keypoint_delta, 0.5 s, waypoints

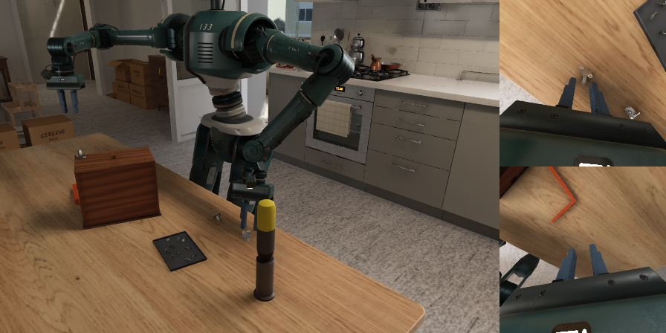R -628 310 1284, -1 100 0, -100 -1 -3, 26. L 3 546 905, -8 95 -30, -94 3 34, 26. Base. Camera 577, 0 38 93, 100 -1 0

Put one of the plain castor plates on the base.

R500500500 L498516495 B500500500
